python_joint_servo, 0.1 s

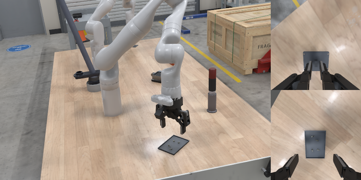R joints -20 49 68 112 -55 59 -28, 259 -694 82, 0 0 -100, -62 78 0, 85. L joints -39 49 25 89 -26 48 20, 370 758 37, 0 -1 -100, 82 -57 0, 20. Camera -45 -1741 753, 14 90 -41, 98 -20 -9
right.servo_j([-0.344, 0.857, 1.179, 1.958, -0.955, 1.029, -0.489])
right.gripper.move(0.085)
left.servo_j([-0.689, 0.858, 0.441, 1.553, -0.448, 0.840, 0.343])
left.gripper.move(0.020)

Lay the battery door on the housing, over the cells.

left.servo_j([-0.692, 0.867, 0.435, 1.557, -0.454, 0.824, 0.347])
